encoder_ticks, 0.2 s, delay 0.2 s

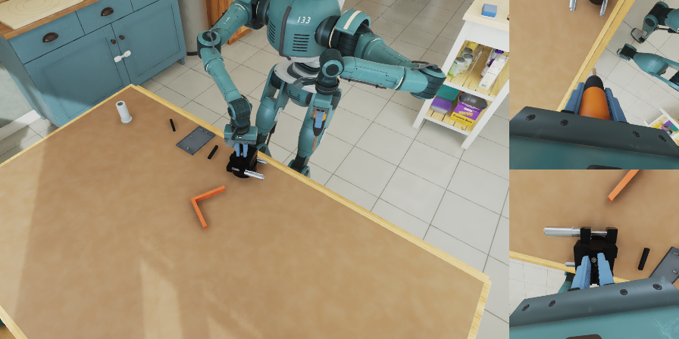R joints 85 -5 -102 59 -88 77 33, 499 77 116, 0 1 -100, 52 -86 -1, 15. L joints 96 72 -79 125 -79 102 -15, 351 290 293, 0 0 -100, -94 -34 0, 35. Torso joints 404. Base. Camera 1122 616 1019, -50 -39 -77, -61 79 0
3016,1988,888,2719,1046,2929,2429,15,3140,2864,1144,3470,1148,3211,1873,35,404,0,0,2048

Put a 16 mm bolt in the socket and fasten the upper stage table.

3017,1989,889,2722,1046,2929,2430,7,3141,2863,1145,3470,1150,3212,1873,26,404,0,0,2048
